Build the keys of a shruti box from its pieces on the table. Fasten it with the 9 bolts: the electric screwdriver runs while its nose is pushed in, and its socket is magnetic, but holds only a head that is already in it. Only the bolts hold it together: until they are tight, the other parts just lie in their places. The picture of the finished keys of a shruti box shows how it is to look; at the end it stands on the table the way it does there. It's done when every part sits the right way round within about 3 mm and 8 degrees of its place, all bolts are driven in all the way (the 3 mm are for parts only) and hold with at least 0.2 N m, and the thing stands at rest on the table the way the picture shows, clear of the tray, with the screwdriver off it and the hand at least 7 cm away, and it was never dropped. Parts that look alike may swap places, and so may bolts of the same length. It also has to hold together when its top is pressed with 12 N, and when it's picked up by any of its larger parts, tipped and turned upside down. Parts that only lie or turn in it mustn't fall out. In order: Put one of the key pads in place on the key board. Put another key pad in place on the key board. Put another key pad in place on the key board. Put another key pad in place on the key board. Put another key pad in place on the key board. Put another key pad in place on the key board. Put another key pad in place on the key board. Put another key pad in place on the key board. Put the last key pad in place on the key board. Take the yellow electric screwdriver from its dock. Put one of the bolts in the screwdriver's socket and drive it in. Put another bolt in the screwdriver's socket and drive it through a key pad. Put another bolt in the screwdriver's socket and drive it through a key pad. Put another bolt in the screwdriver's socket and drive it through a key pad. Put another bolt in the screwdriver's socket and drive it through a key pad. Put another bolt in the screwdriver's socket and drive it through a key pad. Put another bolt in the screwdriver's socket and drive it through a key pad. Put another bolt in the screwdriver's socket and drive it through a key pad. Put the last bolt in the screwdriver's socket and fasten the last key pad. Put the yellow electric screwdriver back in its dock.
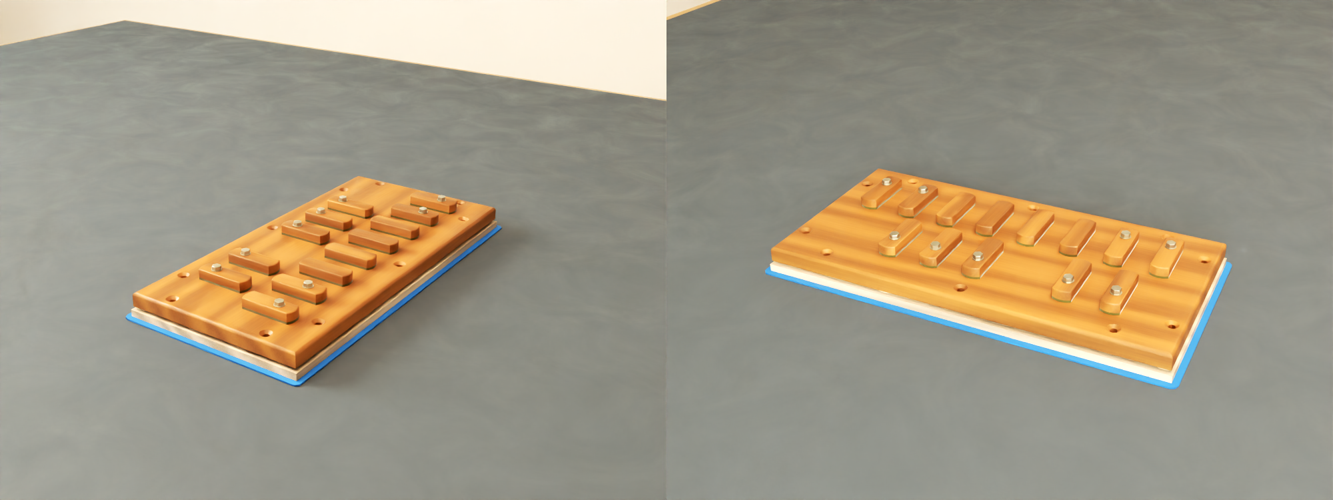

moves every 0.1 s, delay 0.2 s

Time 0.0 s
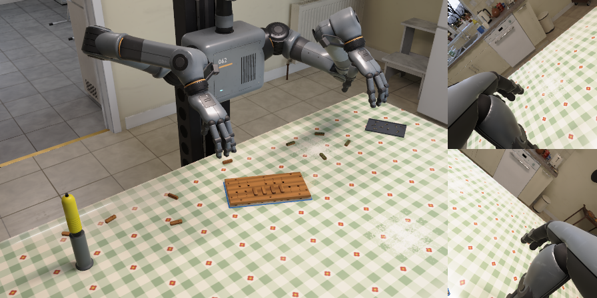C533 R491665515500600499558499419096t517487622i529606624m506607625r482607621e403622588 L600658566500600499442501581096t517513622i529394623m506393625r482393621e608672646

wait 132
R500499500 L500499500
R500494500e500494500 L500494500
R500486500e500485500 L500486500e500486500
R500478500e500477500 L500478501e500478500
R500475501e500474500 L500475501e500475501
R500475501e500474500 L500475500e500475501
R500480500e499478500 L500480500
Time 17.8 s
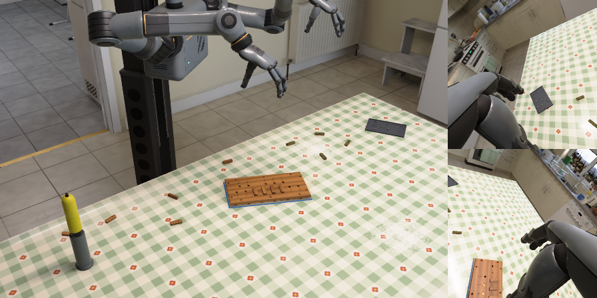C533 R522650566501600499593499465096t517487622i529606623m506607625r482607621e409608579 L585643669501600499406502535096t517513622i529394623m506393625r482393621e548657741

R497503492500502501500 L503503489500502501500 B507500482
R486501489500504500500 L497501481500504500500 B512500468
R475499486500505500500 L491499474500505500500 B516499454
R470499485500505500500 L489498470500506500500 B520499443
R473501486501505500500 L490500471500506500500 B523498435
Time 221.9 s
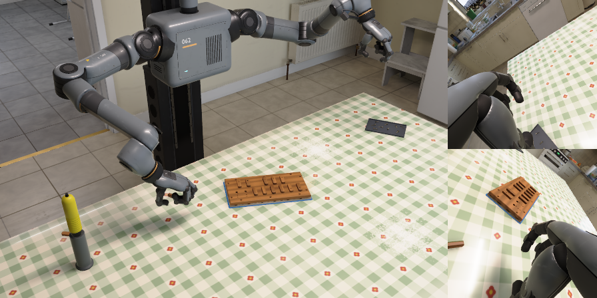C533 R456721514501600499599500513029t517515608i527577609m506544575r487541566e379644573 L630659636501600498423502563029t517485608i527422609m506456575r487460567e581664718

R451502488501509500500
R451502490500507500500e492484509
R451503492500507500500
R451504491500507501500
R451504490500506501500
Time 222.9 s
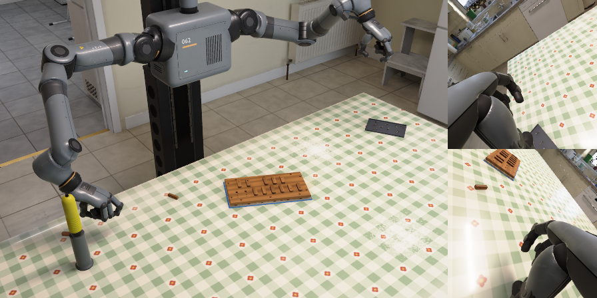C533 R402723503501600499599499485029t517515608i527577609m506544575r487541566e372635581 L630659636501600498423502563029t517485608i527422609m506456575r487460567e581664718

R451505492500506500500
R464511495500504501500
R480517497500502501500
R492513499
hold
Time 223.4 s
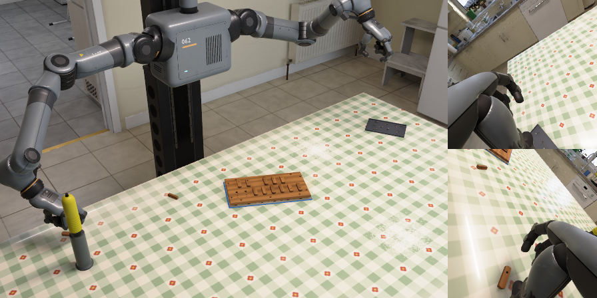C533 R380728499501600499597499477029t517515608i527577609m506544575r487541566e372644580 L630659636501600498423502563029t517485608i527422609m506456575r487460567e581664718

R500500500
hold
hold
hold
hold
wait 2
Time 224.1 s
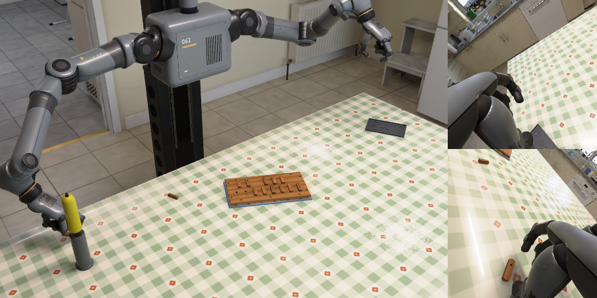C533 R380729499500600499597499477029t517515608i527577609m506544575r487541566e373645580 L630659636501600498423502563029t517485608i527422609m506456575r487460567e581664718

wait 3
R500502501500501500500
R501504501500503500500
R501505501500503500500
R500506501500503500500
R501506502
R501505502500502500500
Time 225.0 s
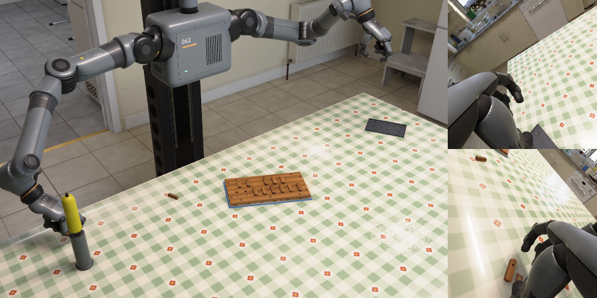C533 R380732500500600499596499473029t517515608i527577609m506544575r487541566e372645580 L630659636501600498423502563029t517485608i527422609m506456575r487460567e581664718

R501505501500503500500
R500505501500503500500
R500505501
R500505501500501500500
R500505500
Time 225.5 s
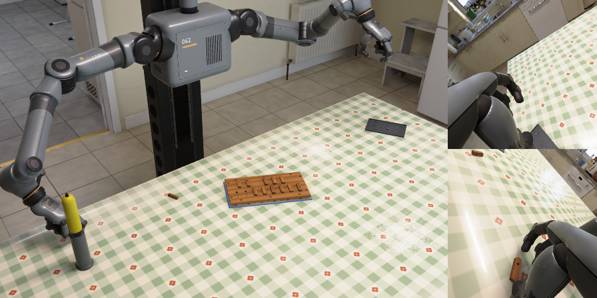C533 R381734501500600499595499469029t517515608i527577609m506544575r487541566e371645581 L630659636501600498423502563029t517485608i527422609m506456575r487460567e581664718

R500506500
R500506500
R500506500
R500505499
R500500500
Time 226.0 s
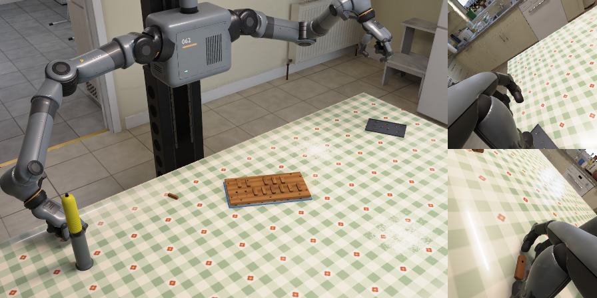C533 R380737501501600499595499468029t517515608i527577609m506544575r487541566e372648581 L630659636501600498423502563029t517485608i527422609m506456575r487460567e581663718

hold
hold
hold
hold
hold
hold
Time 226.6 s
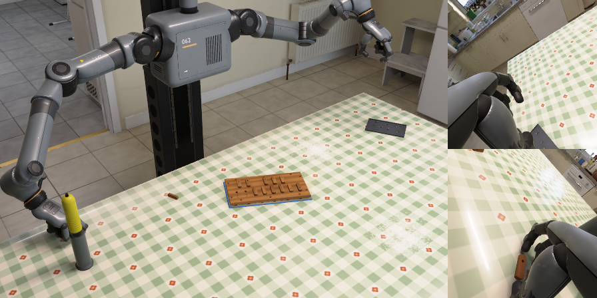C533 R380737501500600499595499468029t517515608i527577609m506544575r487541566e372648581 L630659636501600498423502563029t517485608i527422609m506456575r487460567e581664718

hold
Rt500502500i500498500
R501501500t500507499i499494499m500500498r500500498
Rt500511498i499490497m500500497r500500497
R500501500t501512498i499489497
Rt501509498i499492498m500500497r500500497
Rt501508499i499492499m500500497r500500497
R500500500t501508498i499492498m500500497
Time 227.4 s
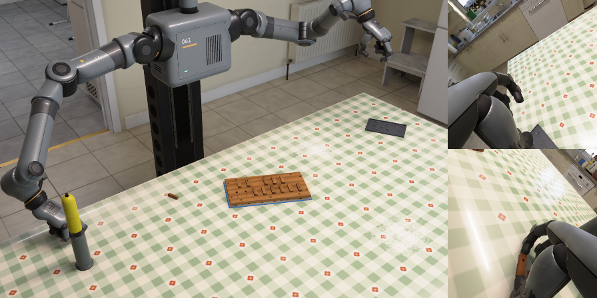C533 R381738500500600499595499468018t517522607i526571607m506544572r487541563e372648581 L630659636501600498423502563029t517485608i527422609m506456575r487460567e581664718

R500498500t501509498i499491498m500500497r500500497
R500496500t501510497i499490497m500500497
R500492500m500500497r500501497
R501489501t502511497i499489496m500500497
R501489501m500500497r500501498
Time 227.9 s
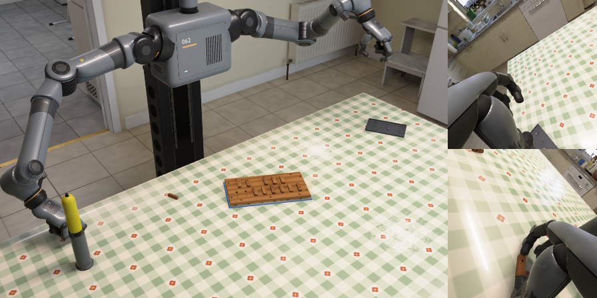C533 R381736500500600499595499468017t516523607i526570609m506544567r487541559e371646581 L630659636501600498423502563029t517485608i527422609m506456575r487460567e581664718

R501490500r500501498
Rm500501498
hold
R499500500
hold
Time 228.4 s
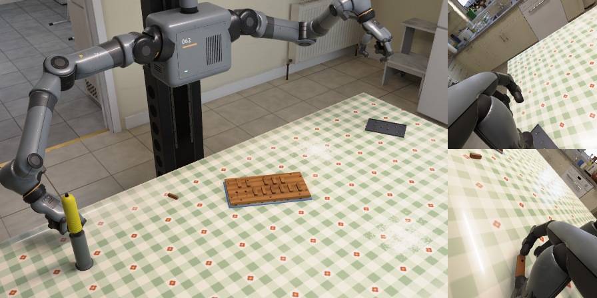C533 R381732501500600499595499468018t516523608i526570609m506545564r486543556e371643582 L630659636501600498423502563029t517485608i527422609m506456575r487460567e581664718

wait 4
Rt503511497
hold
hold
Rt503511496
hold
